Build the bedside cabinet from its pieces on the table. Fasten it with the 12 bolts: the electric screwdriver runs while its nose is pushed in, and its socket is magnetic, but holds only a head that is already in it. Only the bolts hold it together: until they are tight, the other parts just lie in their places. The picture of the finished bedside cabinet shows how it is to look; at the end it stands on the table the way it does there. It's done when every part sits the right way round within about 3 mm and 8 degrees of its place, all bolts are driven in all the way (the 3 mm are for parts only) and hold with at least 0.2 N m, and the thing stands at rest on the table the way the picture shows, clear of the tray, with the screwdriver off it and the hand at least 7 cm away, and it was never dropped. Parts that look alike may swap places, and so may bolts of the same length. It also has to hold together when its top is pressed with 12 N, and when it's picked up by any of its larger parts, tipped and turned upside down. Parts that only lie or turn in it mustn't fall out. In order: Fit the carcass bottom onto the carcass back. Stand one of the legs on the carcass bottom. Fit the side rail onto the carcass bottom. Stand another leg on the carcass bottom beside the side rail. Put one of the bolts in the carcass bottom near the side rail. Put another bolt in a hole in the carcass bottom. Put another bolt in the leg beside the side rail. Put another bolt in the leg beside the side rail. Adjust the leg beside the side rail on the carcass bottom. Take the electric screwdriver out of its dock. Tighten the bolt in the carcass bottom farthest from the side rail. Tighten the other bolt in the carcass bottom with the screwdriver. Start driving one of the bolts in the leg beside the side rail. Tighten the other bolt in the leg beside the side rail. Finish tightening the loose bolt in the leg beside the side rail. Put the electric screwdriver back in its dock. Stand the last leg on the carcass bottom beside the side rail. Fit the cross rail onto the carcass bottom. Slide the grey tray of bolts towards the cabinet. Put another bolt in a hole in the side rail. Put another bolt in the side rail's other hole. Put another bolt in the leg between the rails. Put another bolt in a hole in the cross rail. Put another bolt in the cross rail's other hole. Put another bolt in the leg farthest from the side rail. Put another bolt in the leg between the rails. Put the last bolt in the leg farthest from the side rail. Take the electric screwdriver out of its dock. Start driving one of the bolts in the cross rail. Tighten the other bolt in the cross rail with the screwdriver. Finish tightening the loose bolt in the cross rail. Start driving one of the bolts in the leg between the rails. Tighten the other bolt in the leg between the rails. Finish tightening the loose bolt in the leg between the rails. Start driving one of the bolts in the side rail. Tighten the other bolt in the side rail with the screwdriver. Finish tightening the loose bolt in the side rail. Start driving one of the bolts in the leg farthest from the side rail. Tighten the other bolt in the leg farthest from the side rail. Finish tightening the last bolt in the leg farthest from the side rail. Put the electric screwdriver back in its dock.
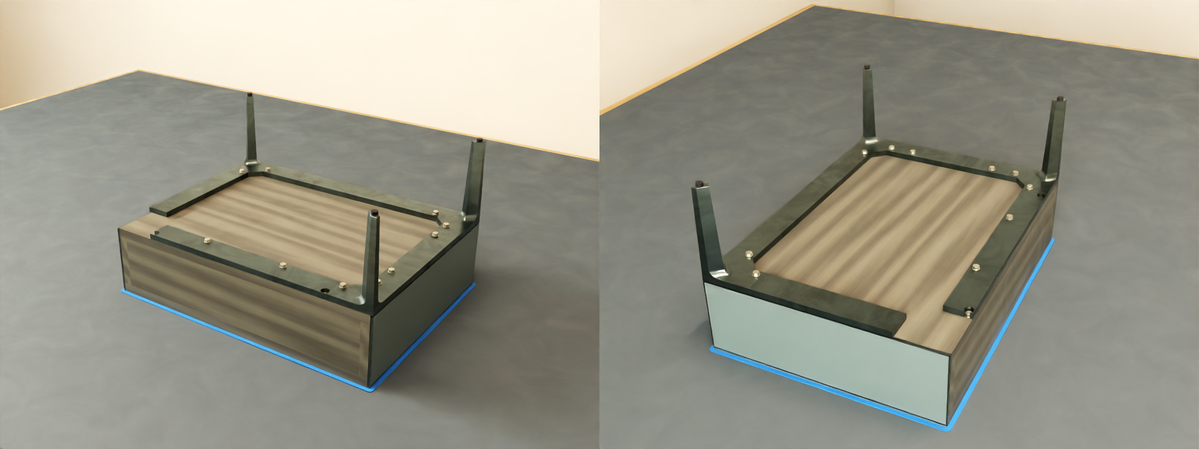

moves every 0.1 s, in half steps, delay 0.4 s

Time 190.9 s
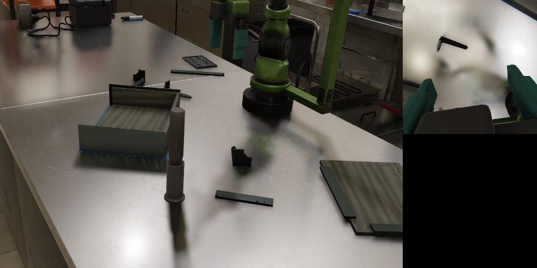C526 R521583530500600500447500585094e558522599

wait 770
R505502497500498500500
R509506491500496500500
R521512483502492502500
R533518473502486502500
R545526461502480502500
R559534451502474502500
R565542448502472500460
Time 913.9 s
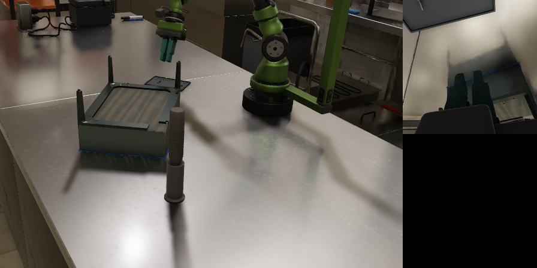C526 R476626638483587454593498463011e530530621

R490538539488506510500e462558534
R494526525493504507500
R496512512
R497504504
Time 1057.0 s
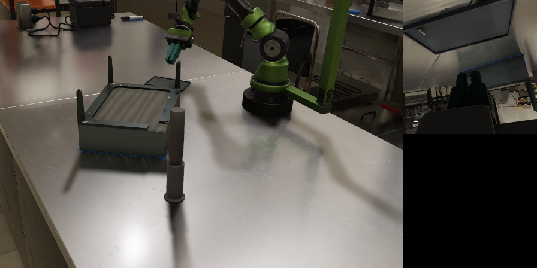C526 R479629656470564430590496458006e510549635

R518408448489506490500
R521410443492504487500
R528416442494502485500
R532422440495502483500
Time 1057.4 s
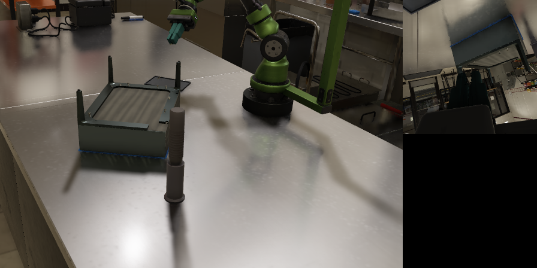C526 R481608648467559426586488451006e521537628

R535428435497500479500
R534432428502500476500
R532440428506502473500
R529448432511504471500
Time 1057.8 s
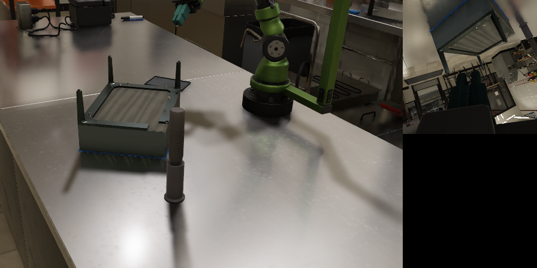C526 R487589636470558425583477449006e537526618

R520458436513506470500
R508470438517506468500
R495484441519506469500
R485498445519508471500
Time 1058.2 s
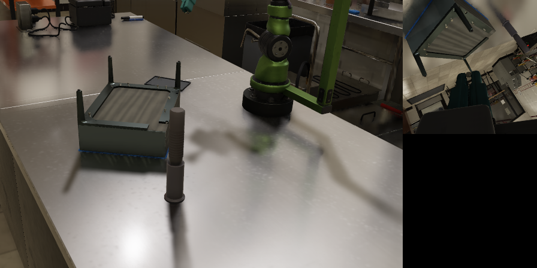C526 R494575621480565427577464447006e562521617

R474510447521508473500
R466520446523508473500
R464532446525510474500
R464542448524510476500
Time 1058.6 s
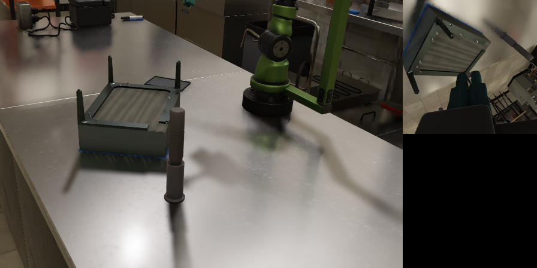C526 R495570608493577437565455438006e572521619

R467550450524510478500
R469556451526508478500
R475566453528508478500
R480572458528510478500
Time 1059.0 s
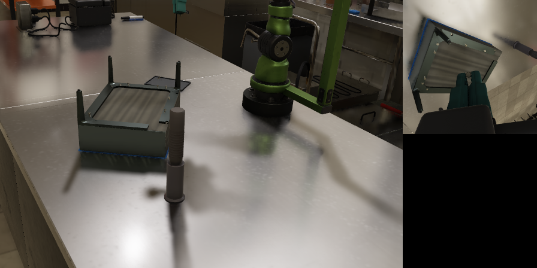C526 R488575596506587452551456427006e563521614

R486576463528510480500
R491580470528508480500
R496582477529508480500
R502582486529508480500
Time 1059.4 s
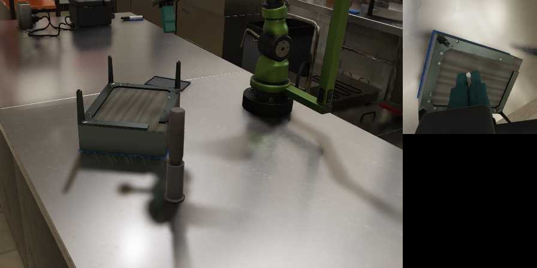C526 R482588586519593469539464416006e549522607

R509580493529510480500
R512578500528510480500
R513570506525508482500
R513558508523508485500
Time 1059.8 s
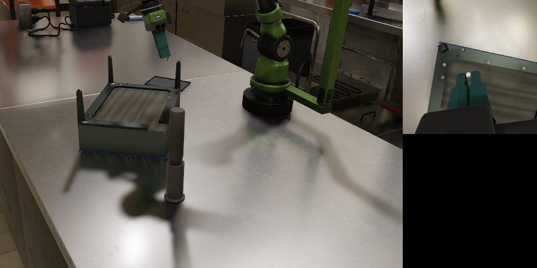C526 R480606580532594488529478407006e537527597

R511542508516506488500
R507528507509504493500
R503514505505502497500
hold
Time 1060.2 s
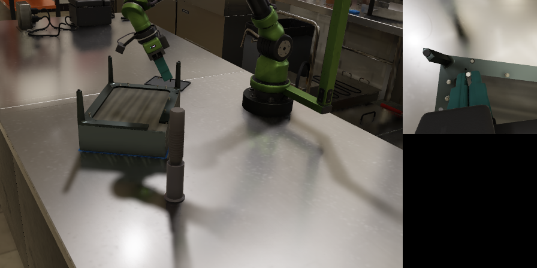C526 R483622580545589504521494402006e527535588

hold
hold
hold
hold
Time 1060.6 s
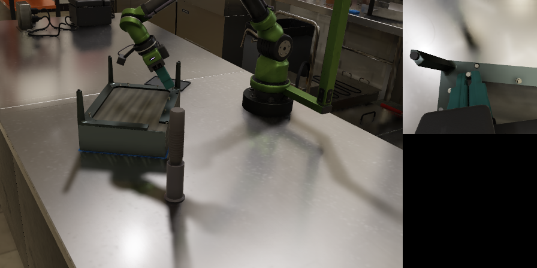C526 R484627581549586509518500402006e523539584

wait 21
R500502500
hold
R500504500
R500506502
R502508502
R502508502
R500506500
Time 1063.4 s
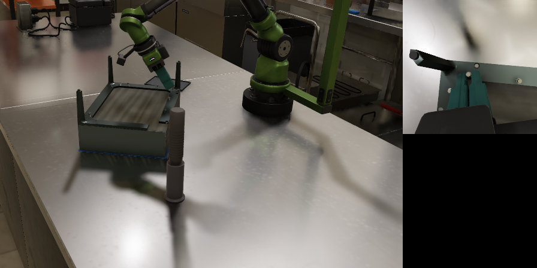C526 R484627581549587509518499402006e523539584

R500504500
R500504500
R500504502
R500504502
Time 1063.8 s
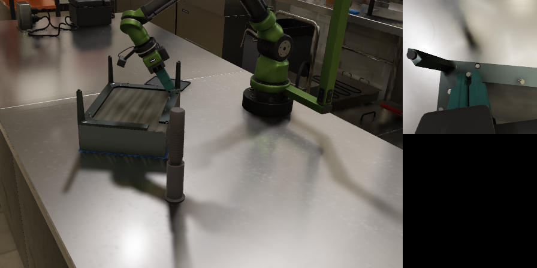C526 R485629582549587509518500402006e523539584

hold
hold
hold
hold
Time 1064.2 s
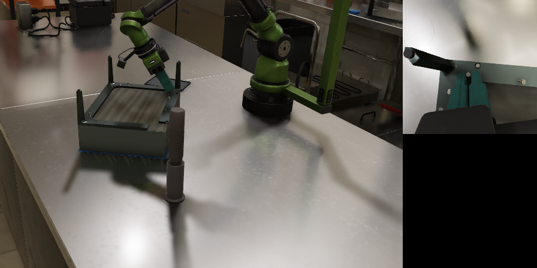C526 R484630582549587509518499402006e522540584

R500500500
R500500500502500500515
R500500500502500500506
hold
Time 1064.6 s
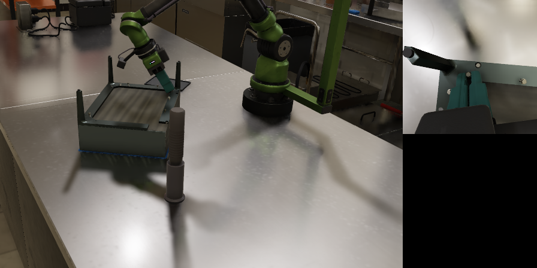C526 R484630582549587508518499402006e522540584

hold
hold
hold
hold
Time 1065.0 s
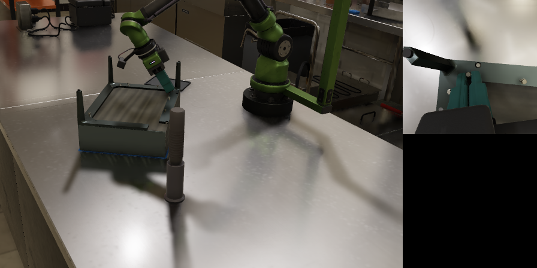C526 R484630582549587509518500402007e522540584

hold
hold
hold
hold
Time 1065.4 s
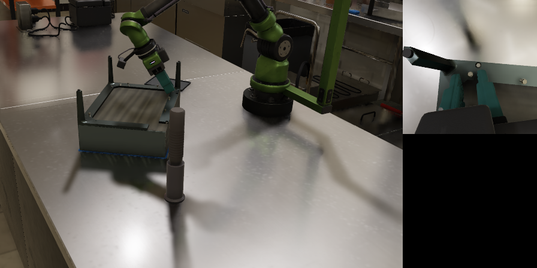C526 R484630582549587509518500402021e522540584

hold
hold
hold
hold
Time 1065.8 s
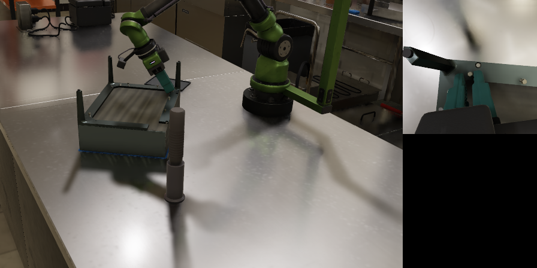C526 R484630582549587509518500402012e522540584

hold
hold
hold
hold
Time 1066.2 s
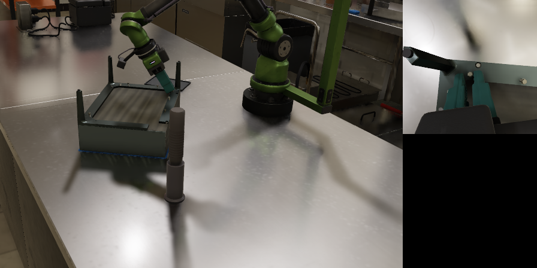C526 R484630582549587509518500402012e522540584

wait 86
R500494500
R498484502
R492472509497496504500
R487462518493494507500
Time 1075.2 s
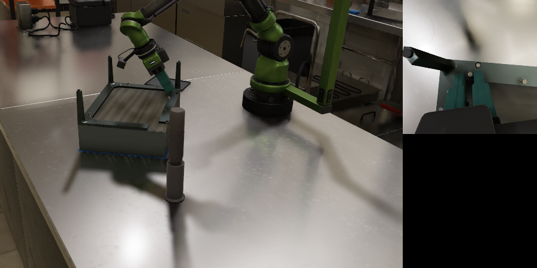C526 R484630582549587509518500402012e522540584

R479454529490492513500
R473450540485488518500
R467450553482484521500
R464450563480482523500
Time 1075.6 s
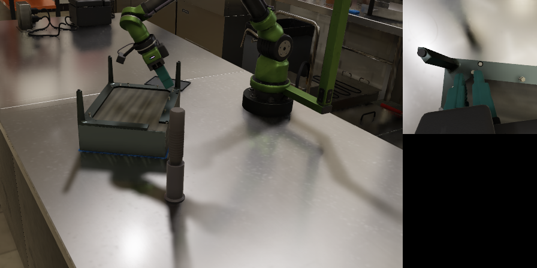C526 R483625583548588509520499402012e523539585

R465450569480480523500
R468452572480480523503
R474456575480480523500
R479460578482478523500
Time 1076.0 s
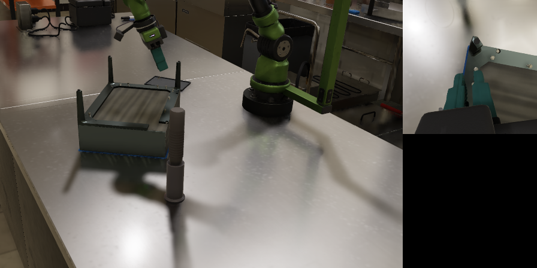C526 R477615593535594502530491405012e529533592

R487468583482478521500
R494476588482478521495
R500486589482478523500
R506496586482480523500
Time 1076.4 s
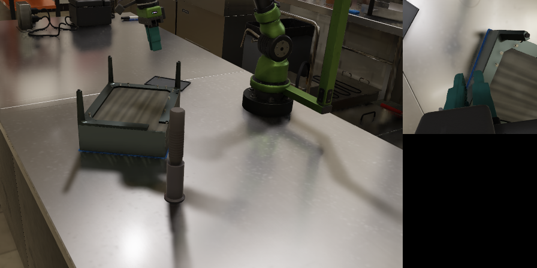C526 R471605609518598491546484413012e533528602

R508514586484480524500
R508530586484480526500
R509544582484480526500
R508554576482482525500
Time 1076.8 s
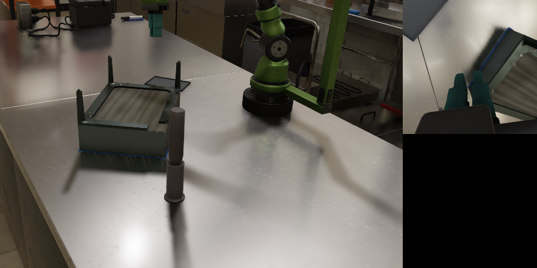C526 R469600627504598480562481424010e537526610

R505564570481484527500
R504572563481484527500
R505576558482486525500
R501580555480486525500e445556566
